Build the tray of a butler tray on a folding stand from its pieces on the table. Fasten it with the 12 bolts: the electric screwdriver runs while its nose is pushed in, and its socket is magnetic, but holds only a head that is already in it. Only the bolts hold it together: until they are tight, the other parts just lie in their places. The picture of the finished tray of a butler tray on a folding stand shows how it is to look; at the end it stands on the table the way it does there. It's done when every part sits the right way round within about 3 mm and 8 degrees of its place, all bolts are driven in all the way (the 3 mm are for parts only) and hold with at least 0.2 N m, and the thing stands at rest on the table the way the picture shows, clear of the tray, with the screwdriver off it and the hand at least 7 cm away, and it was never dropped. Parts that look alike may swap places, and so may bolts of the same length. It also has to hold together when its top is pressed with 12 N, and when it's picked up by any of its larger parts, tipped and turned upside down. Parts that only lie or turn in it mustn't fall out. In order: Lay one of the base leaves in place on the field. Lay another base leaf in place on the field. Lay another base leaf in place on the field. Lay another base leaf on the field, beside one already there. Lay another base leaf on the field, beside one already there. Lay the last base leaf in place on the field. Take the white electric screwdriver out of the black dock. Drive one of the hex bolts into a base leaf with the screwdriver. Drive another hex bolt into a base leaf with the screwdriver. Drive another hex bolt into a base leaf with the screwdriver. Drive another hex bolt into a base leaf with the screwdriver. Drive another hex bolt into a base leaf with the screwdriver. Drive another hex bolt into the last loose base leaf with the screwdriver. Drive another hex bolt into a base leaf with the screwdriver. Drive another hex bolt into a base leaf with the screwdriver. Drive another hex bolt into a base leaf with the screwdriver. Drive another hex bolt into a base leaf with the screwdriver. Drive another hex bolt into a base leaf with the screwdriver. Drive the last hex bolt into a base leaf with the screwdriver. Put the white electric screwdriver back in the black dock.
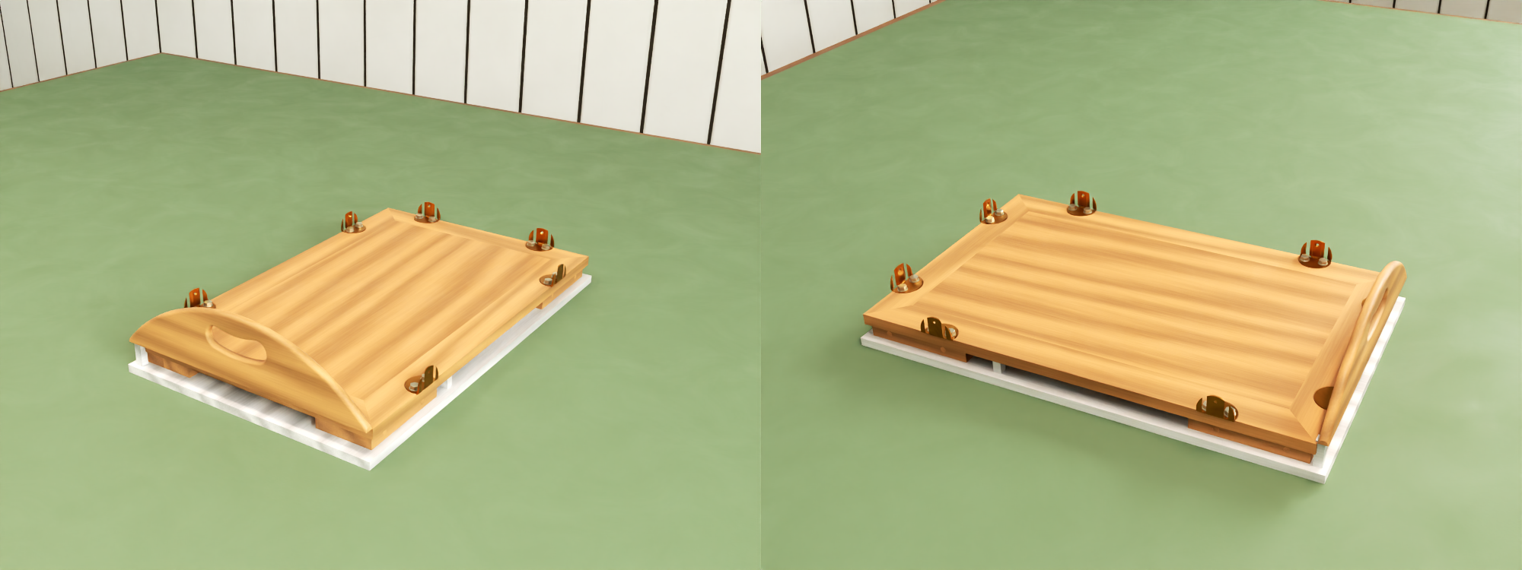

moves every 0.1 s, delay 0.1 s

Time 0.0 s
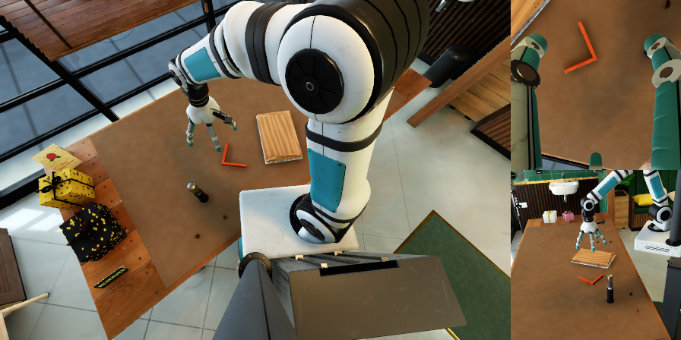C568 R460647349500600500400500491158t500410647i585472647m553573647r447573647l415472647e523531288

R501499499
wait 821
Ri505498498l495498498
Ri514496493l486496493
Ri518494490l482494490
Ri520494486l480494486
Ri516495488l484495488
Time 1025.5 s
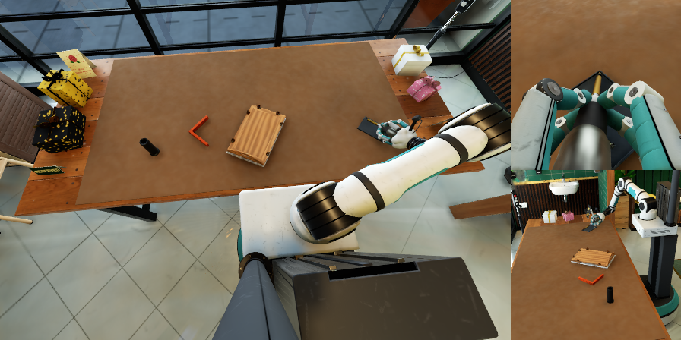C568 R661694383464547581559578481020t500478643i516494641m509512640r490513641l482493643e621588302

R501501504t499519488
Rt499519488
R499498500t499519488
R499498499t499519488
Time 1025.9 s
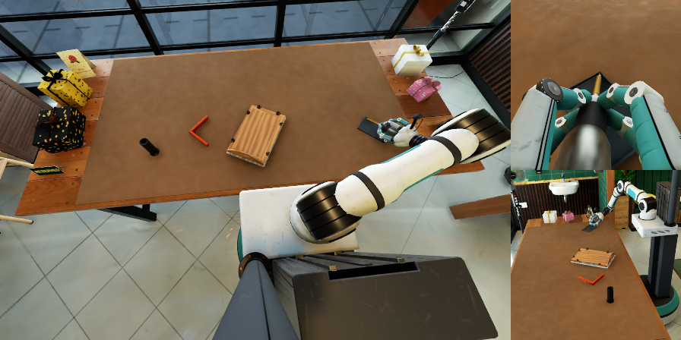C568 R661694384463547580560578482020t500478643i516494641m509512640r490513641l482493643e621591303

Rt499519488
Rt499519488
Rt499519488
Rt499519488
Rt499519488
Rt499519488
Rt499519488
Rt499519488
Rt499519488m490484487
Rt499519488
Rt499519488
Rt499519488
Rt499519488
R499500501t499519488
R499501503t499519488
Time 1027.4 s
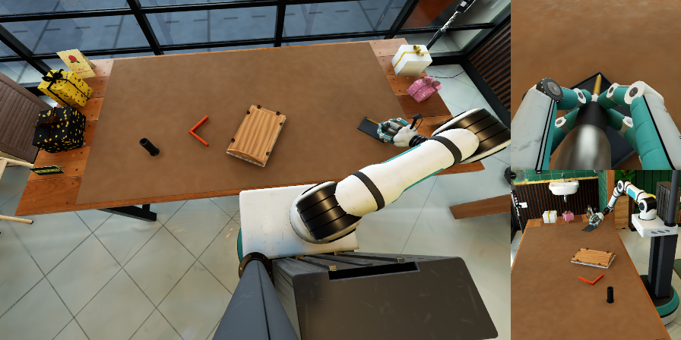C568 R661695385463547580560578482020t500478643i517494641m510512640r490513641l482493643e621591303

R499500503t499519488
R499500501t499519488
R499500501t499519488
R499500501499501502500t499520488
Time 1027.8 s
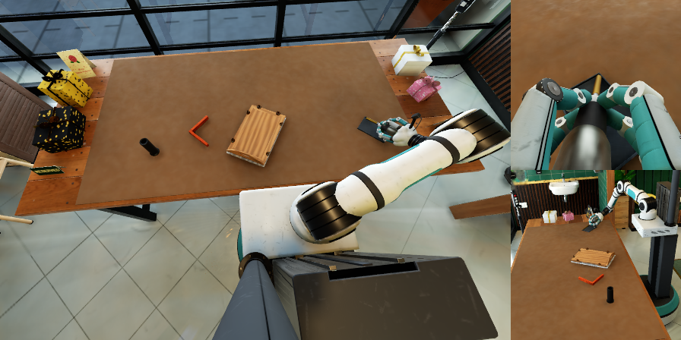C568 R661695385463546580560578483020t500478643i516493641m510512640r490513641l482493642e621592304

R499500501496506509500t499520488
R498501500493511516500t499519488
R498501500492513520500t499519488
R498500499492513521500t499520488
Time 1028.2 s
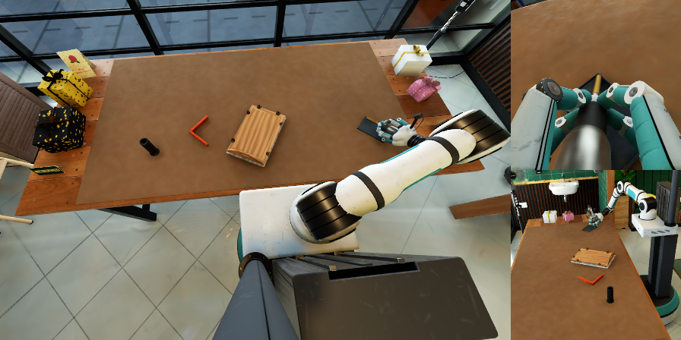C568 R661695386464544582539587470020t500478643i516493641m510512640r490513641l482493642e621593304

R498500499492513520500t499520488
R498499500492511518500t499520488m489485487
R499499500495507511500t499520488
Rt499519488
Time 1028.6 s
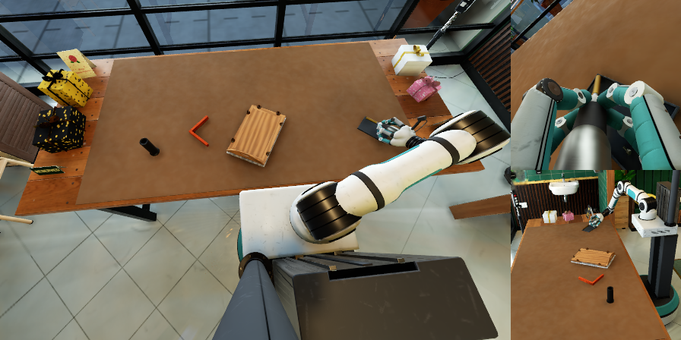C568 R661696385465542584510590458020t500478643i516493641m510512640r490513641l481493642e621593304

R499498500t499519488
R499497501t499519488
R499496501499500499500t499519488
R499496500t499519488
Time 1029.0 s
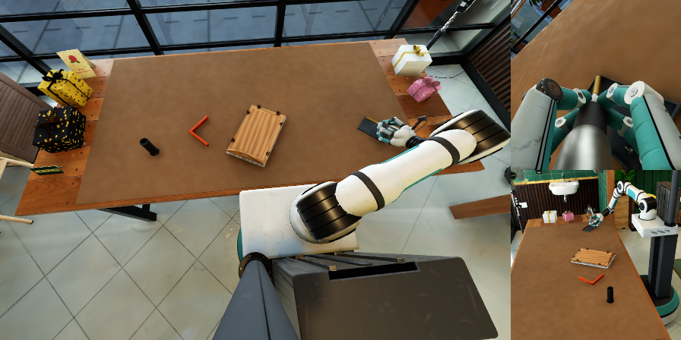C568 R660695386465543583510590458020t500478643i516494641m509512640r490513641l482493642e621592304

R500496497t499519488
R502496494t499519488
R503496492t499519488
R503497491t499519488
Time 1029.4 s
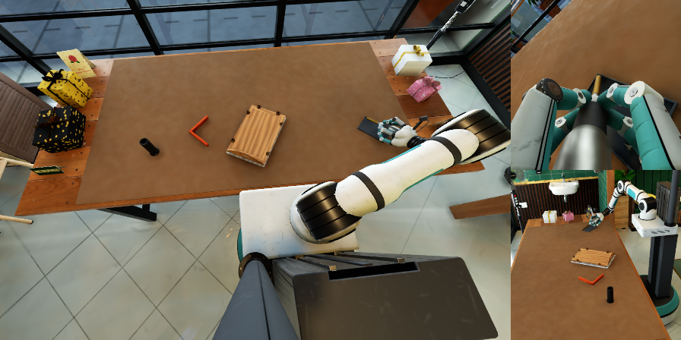C568 R661694384465543583510590458020t500478643i516494641m510512640r490513641l482493642e621591303

R502497491t499519488
R501497493t499519488
R500497496t499519488
R500498498t499519488i478506485
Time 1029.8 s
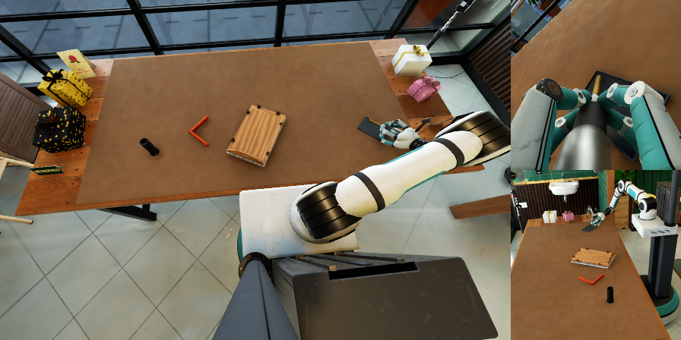C568 R662694381465543583510590458020t500478643i516494641m510512640r490513641l482493642e622590301

Rt499519488
Rt499519488
Rt499519488
Rt499519488
Rt499519488
Rt499519488
Rt499519488
Rt499519488
Rt499519488
Rt499519488
Rt499519488
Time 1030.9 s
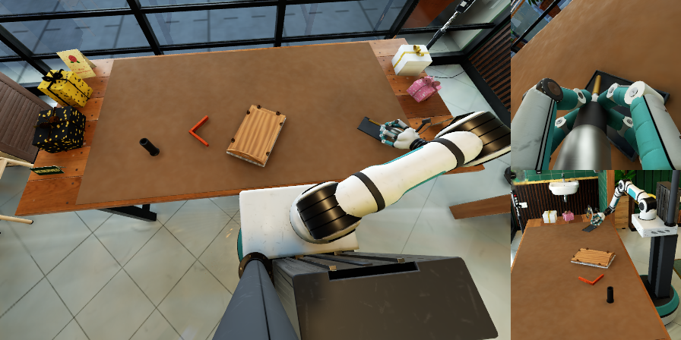C568 R662694381465543583510590458020t500478643i517494641m510512640r490513641l482493642e622591301

Rt499519488
Rt499519488
Rt499519488
Rt499519488
Rt499519488
Rt499519488
Rt499519488
Rt499519488
Rt499519488
Rt499519488
Rt499519488
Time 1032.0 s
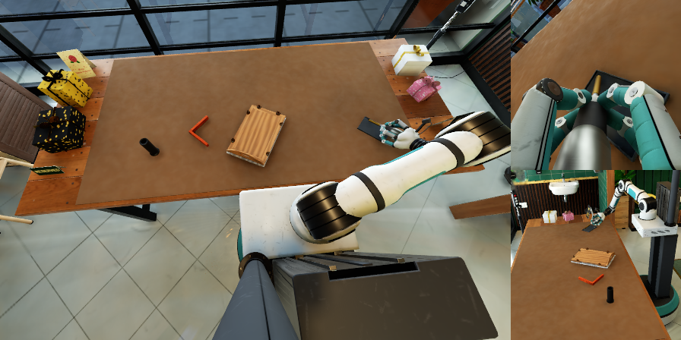C568 R662694381465543583510590458020t500478643i517494641m510512640r490513641l482493642e622591301

Rt499519488
Rt499519488
Rt499519488
Rt499519488
Rt499519488r512482486
Rt499519488
Rt499519488
Rt499519488
Rt499519488
Rt499519488
Rt499519488
Rt499519488
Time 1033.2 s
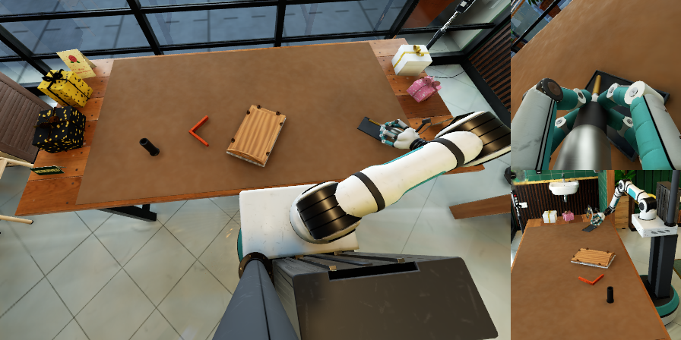C568 R662694381465543583510590458020t500478643i517494641m510512640r490513641l482493642e622591301

Rt499519488
Rt499519488
Rt499519488
Rt499519488
Rt499519488
Rt499519488
R499496499t499519488
R499488499500500499500t499519488
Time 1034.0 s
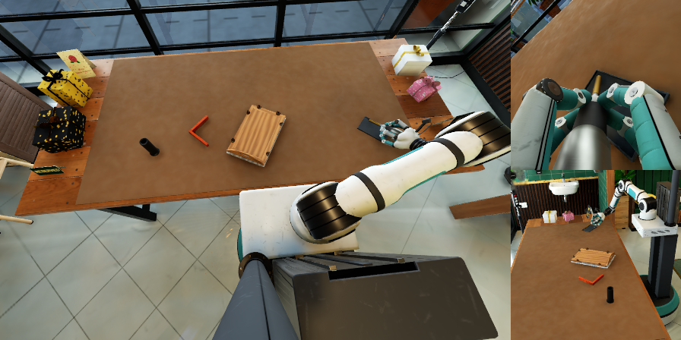C568 R662694381465543583510590458020t500478643i517494641m510512640r490513641l482493642e622590301

R497478499501499497500t499519488
R487469501501493492500t499519488
R475464505500486486500t499519488
R466469509500480481500t499519488
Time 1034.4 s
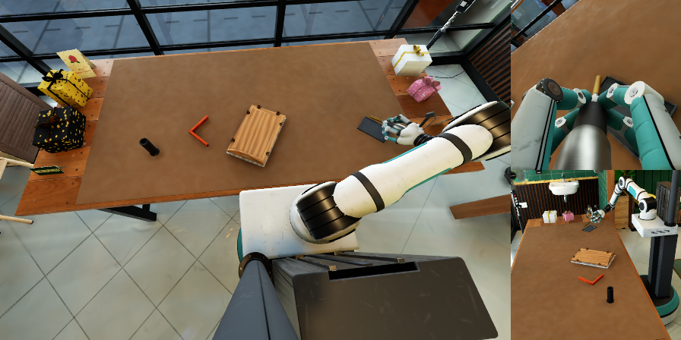C568 R657682382462547580525588460020t500478643i517494641m510512640r490513642l482493642e617578302

R461477511501476479500t499519488
R459485511501474479500t499519488
R459489511502473480500t499519488
R459491512503472481500t499519488
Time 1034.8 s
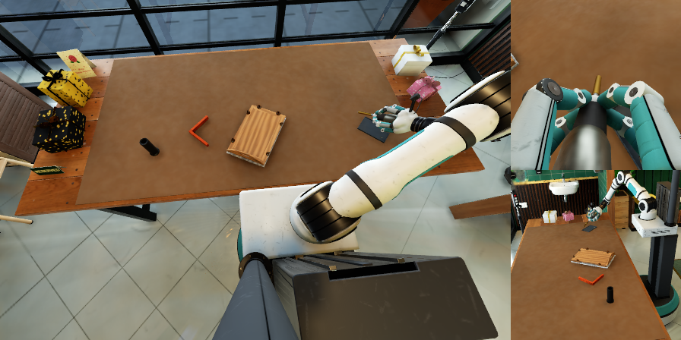C568 R639675387452559565563575479020t500478643i517494641m510512640r490513642l482493642e608567307

R459490513503472482500t499519488
R459490513504472482500t499519488
R459491513505472483500t499519488
R460492513505472484500t499519488
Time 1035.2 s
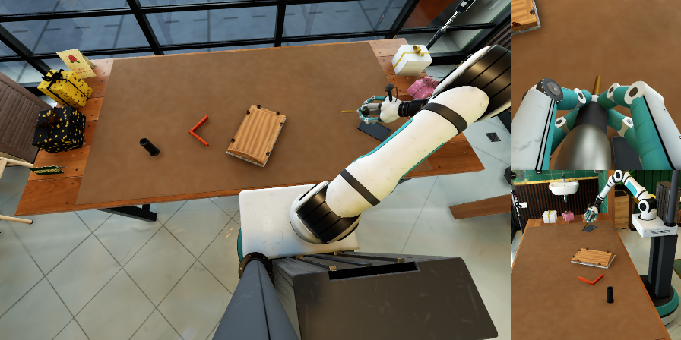C568 R621673392446570546583554515020t500478643i517494641m510512640r490513642l482493642e598561313

R460493512505472485500t499519488
R458492511506471485500t499519488
R456492510506471486500t499519488
R457492511506471487500t499519488
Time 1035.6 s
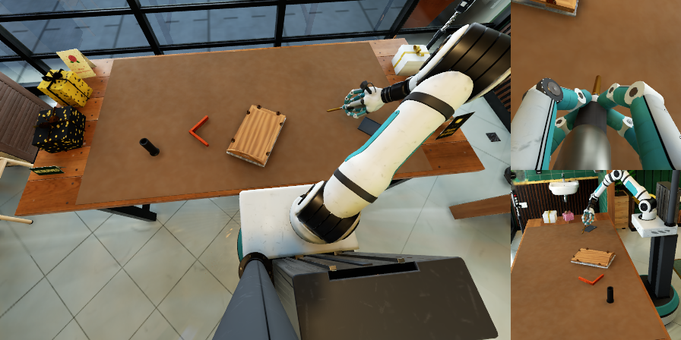C568 R603670397447579529577532555020t500478643i517494641m510512640r490513642l482493642e587556318

R458493512506470488500t499519488r512482485
R457492512507470488500t499519488
R456491511507470488500t499519488
R456492509507470489500t499519488
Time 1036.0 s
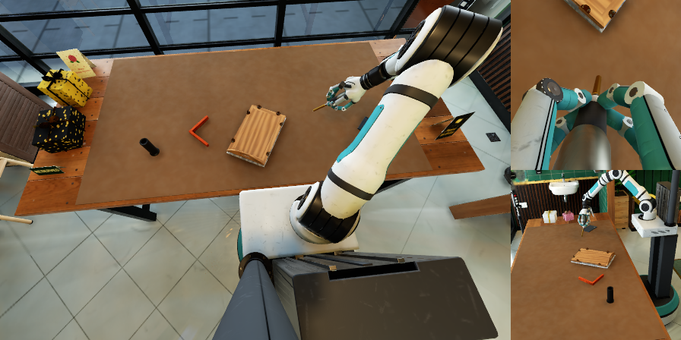C568 R585668402452587514548512587020t500478643i517494641m510512640r490513641l482493642e575552322

R457494509507470490500t499519488
R457495509507470490500t499519488
R457496509507470491500t499519488
R456496508506469491500t499519488
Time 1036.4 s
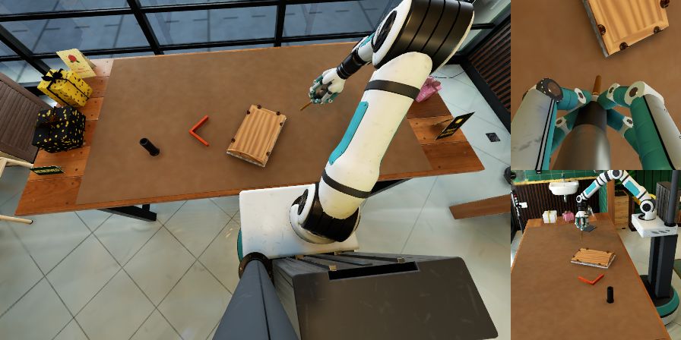C568 R566667406462592504505498600020t500478643i517494641m510512640r490513641l482493642e564550325

R456495508506469491500t499519488
R456495508507469492500t499519488
R456496506507469493500t499519488
R455497505507469493500t499519488
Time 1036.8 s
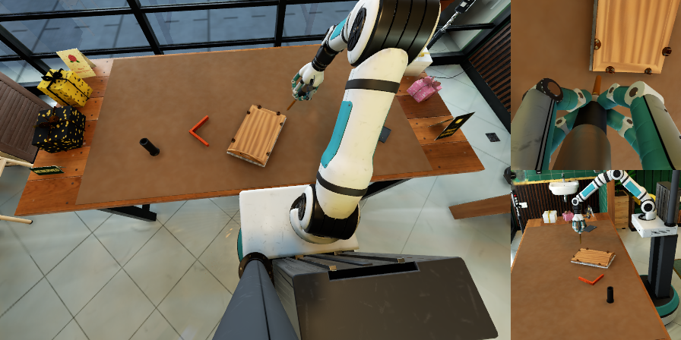C568 R547666410474597498458491590020t500478643i517494641m510512640r490513641l482493642e553549326

R454497506506469493500t499519488
R454496505506469493500t499519488
R455496502506469493500t499519488
R456497501506469493500t499519488
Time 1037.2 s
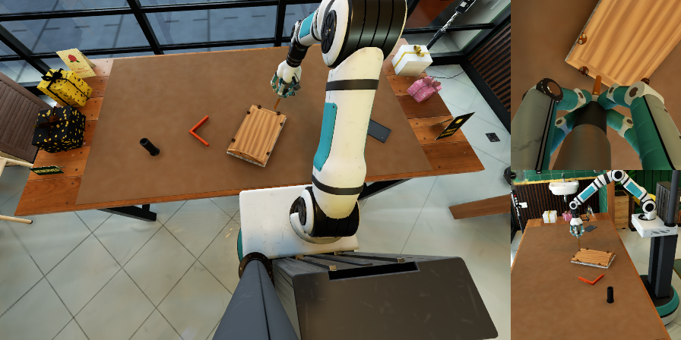C568 R528665412487599497420491559020t500478643i517494641m510512640r490513641l482493642e541549327

R457498501506468493500t499519488
R456499499506468493500t499519488
R455499498506469493500t499519488
R455501497505470493500t499519488
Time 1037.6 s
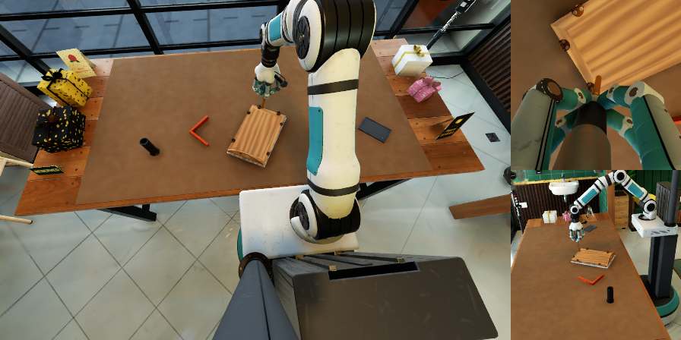C568 R506666413500600503400499508020t500478643i517494641m510512640r490513641l482493642e530550326

R458502496505471494500t499519488
R466504497504476495500t499519488
R476505497502483496500t499519488
R487506498500491498500t499519488
